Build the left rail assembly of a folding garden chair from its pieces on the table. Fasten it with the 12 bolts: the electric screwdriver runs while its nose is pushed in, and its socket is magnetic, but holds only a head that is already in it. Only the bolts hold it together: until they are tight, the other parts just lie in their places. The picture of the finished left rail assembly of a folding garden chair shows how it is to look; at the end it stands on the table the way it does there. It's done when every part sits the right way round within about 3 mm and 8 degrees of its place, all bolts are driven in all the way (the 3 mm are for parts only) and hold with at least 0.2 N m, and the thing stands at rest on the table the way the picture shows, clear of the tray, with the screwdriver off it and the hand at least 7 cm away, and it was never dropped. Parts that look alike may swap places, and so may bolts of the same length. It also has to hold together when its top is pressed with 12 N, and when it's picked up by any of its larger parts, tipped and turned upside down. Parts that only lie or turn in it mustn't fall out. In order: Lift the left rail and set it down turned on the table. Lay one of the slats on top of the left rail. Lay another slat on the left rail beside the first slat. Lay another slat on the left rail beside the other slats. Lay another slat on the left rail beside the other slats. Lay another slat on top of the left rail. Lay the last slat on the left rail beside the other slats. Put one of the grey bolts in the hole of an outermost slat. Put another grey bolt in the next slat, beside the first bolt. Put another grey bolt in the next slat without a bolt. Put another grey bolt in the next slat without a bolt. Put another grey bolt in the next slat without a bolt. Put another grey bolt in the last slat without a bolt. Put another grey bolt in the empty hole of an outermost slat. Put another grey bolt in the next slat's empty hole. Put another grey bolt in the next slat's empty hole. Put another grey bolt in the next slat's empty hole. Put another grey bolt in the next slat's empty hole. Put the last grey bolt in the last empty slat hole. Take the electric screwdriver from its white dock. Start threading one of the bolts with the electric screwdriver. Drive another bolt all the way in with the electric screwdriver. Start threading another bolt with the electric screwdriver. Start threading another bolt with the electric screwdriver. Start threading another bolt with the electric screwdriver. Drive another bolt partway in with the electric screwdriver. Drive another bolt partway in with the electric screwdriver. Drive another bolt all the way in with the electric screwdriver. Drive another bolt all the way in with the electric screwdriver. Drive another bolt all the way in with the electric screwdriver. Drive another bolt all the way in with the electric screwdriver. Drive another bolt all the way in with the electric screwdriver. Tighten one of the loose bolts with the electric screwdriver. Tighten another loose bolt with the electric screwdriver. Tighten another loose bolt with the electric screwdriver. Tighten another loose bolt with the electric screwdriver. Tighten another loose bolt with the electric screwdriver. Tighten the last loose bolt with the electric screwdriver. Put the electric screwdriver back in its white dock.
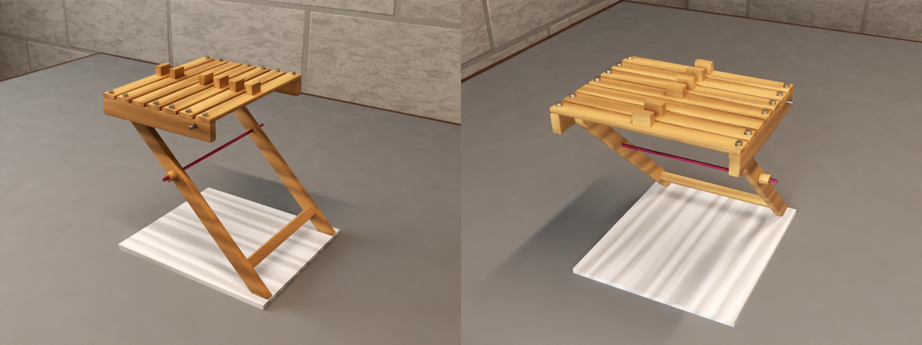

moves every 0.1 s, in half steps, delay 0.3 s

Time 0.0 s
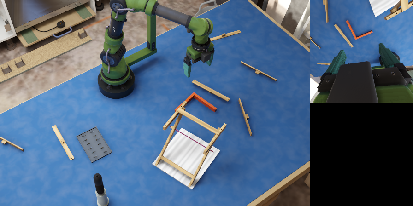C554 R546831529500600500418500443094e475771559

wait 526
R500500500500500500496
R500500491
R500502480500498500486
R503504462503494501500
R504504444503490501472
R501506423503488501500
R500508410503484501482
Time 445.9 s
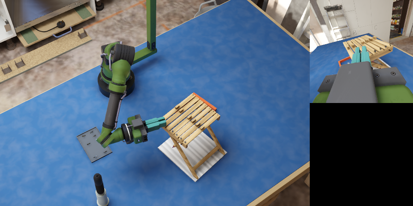C554 R514844476595498531531498405006e476792513

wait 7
R501502502
R501504502
R500504500
R500504500
hold
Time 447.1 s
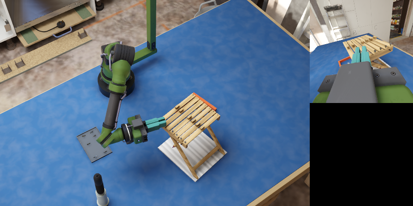C554 R514844476595498531531498405006e476792513

R502502499
R502502499
R500502500
R500502500
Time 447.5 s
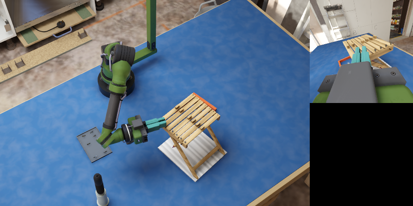C554 R514845476595498531531498405006e476792512

hold
R499502498
hold
hold
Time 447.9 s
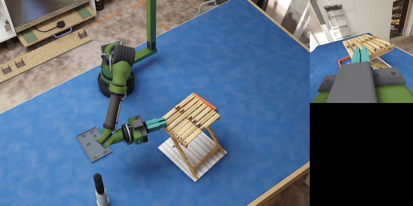C554 R514845476595498531531498405006e477793512

hold
hold
hold
hold
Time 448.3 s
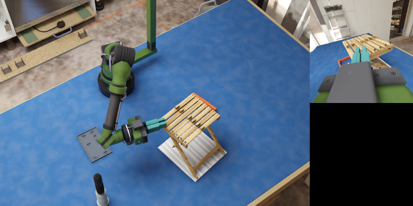C554 R514845476595498531531498405006e476793512

hold
hold
hold
hold
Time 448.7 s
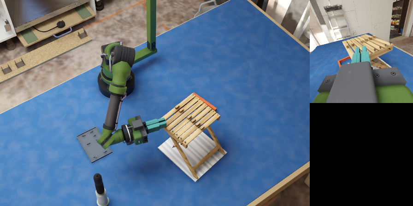C554 R514845476595498531531498405006e476793512

hold
hold
hold
hold
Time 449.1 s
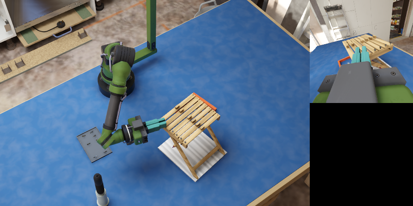C554 R514845476595498531531498405006e476793512

R501500502
hold
hold
R498502501
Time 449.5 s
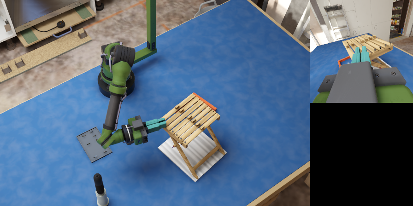C554 R514845476595498531531498405006e476793512

hold
hold
hold
hold
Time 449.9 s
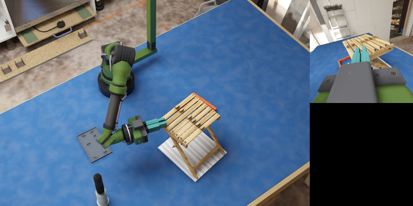C554 R514845476595498531531498405006e477793512

hold
R500504500
hold
hold
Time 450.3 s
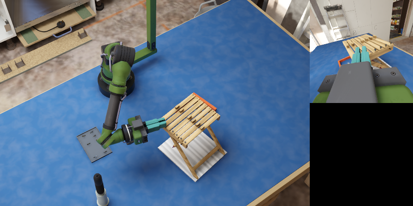C554 R514845476595498531531498405006e476793512

hold
hold
hold
R500502500
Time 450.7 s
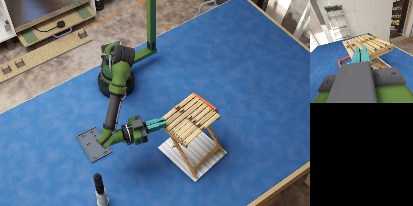C554 R514845476595497531531498405006e476793512

R500500500
hold
hold
R498502501
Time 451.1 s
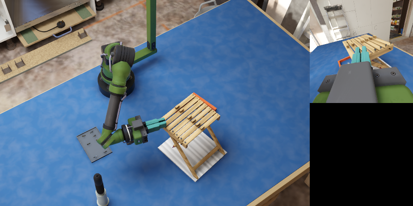C554 R514845476595498531531498405006e476793512

hold
hold
hold
R500502500
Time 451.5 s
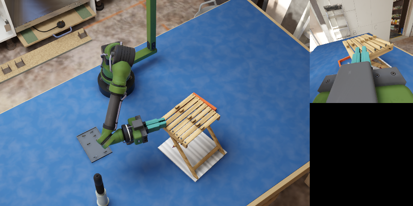C554 R514845476595498531531498405006e476793512

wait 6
R500502500500500500515
R500502500500500500506
hold
hold
hold
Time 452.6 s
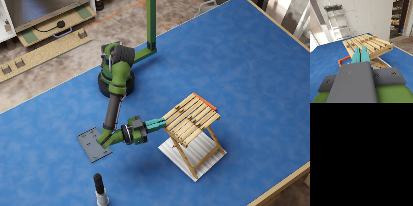C554 R514845476595498531531498405006e476793512

hold
hold
hold
hold
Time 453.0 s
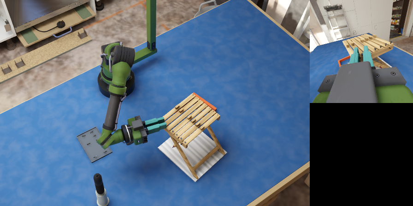C554 R514846476595498531531498405012e476793512

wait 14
R496496500
R488488497
R470480491498504505500
R448478486496508511500
R425496487487514521500
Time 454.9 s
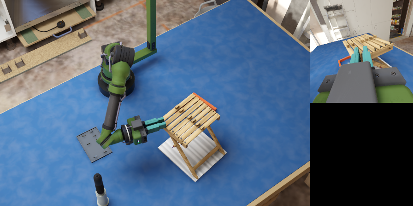C554 R513845476595498531531498405012e476793512

R408526494480520535500e488476523
R409556511476514545500
R421578528474502551500
R430590539476492554500
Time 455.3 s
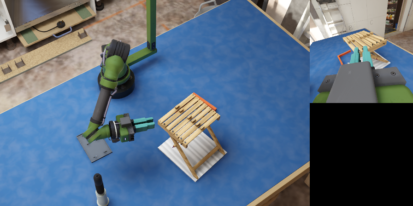C554 R500843474597511524524495403012e472789514

R432596545477486553500
R428592545479482553500
R419584540480482554500
R409574535480486554500
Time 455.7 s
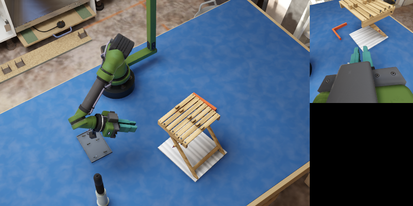C554 R483860480585549517526487404012e475787518

R402566536481488556500
R399560538484488557500
R399554538486484558500
R414552533491484550500
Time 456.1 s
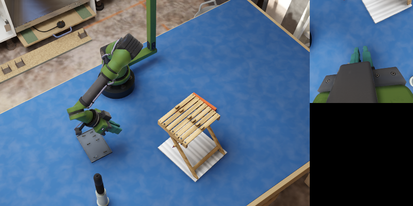C554 R465877488558580515542486410012e482788519

R442552523496488537500
R469548514498494520500
R488538507
R497522503
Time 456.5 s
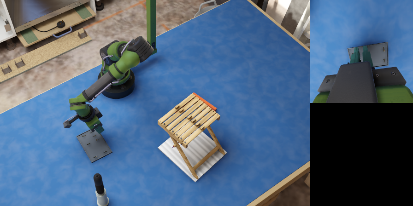C554 R446889495523597511554497416012e491792520

R502510499
hold
R500500500
hold
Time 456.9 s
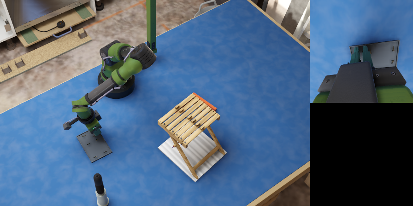C554 R443896497517598511556500417012e494797516

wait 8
R500502500
R499508498
R499514498500502500500
R502516499
R502514499500502500500
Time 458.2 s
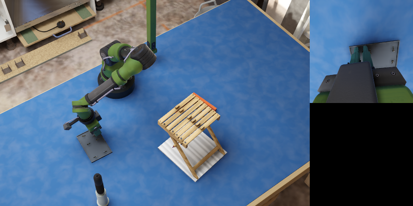C554 R443896497517598511556500417012e494797516

R500510500
R500506500
hold
R500504500500500500488
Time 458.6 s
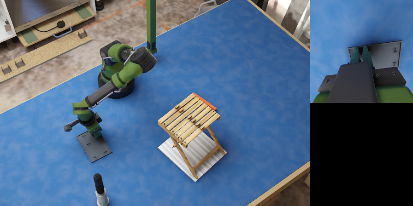C554 R443899497517598511555500416012e494799514

hold
hold
hold
hold
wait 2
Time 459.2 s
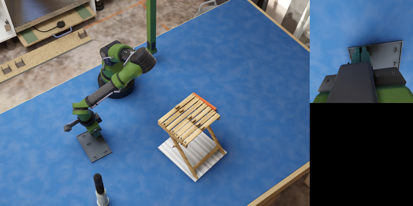C554 R443899497517598511554500416006e494800513

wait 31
R502498499
R502488499
R502470499
R506450498501502497500
R528442488502506484500
R565446474501512462500
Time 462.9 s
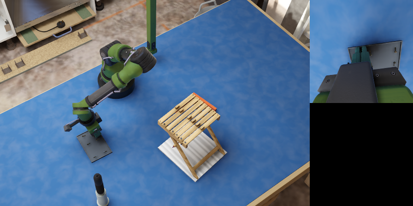C554 R443898497517598511555500416006e494799514

R590448465504516450500
R596446465508516444500
R598442468513516444500
R597440473515514445500
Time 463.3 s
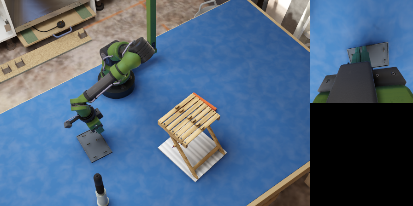C554 R450887494530595510550493414006e491792520

R593436477516510447500
R588428477516508447500
R581420476515506450500
R572414475512504453500
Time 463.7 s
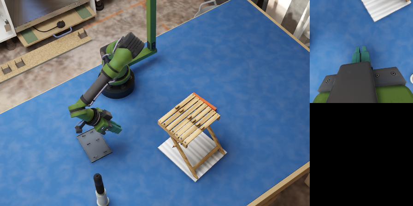C554 R471875487565575512535484408006e483787520

R565410478511504456500
R561406480511502456500
R563412484518496457500
R570422491527490458500
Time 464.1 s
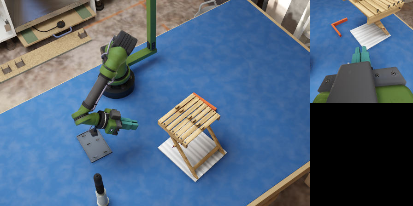C554 R488859482588545516526483405006e477785521

R570450500533486466500
R558488508532484477500
R536514508522488486500
R516524506510494493500
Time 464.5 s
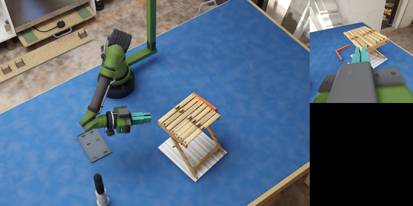C554 R502840479597513522524489403006e473784521

R503520501
R500510500
hold
hold
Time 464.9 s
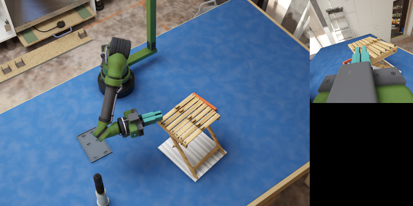C554 R510840480595497531531502405006e473788516

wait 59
R498504501
R496508502
R498510501
R500508500
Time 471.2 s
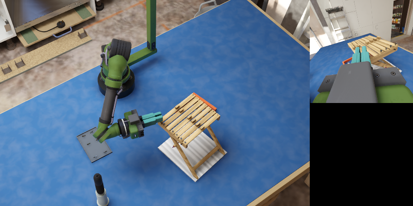C554 R510841480595498531532502405006e473789515

hold
R499502498
R500502500
R500502500
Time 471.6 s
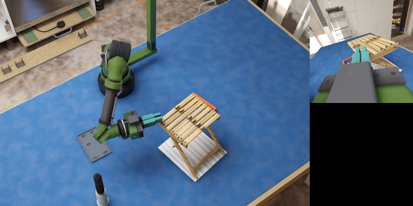C554 R510843480595498531532502405006e473789515

hold
R500502500
hold
hold
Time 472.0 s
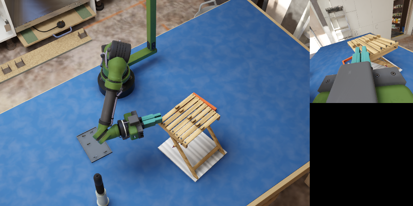C554 R510844480595498531532502405006e473790514

hold
R500502500
hold
hold
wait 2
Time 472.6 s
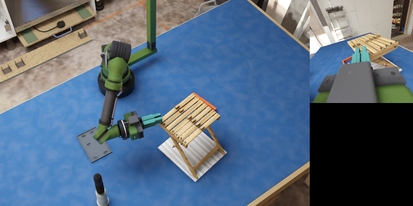C554 R510844480595498531532502405006e473790514

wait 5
R500502500
R499504498
R499504498
R500504500
R500504500
hold
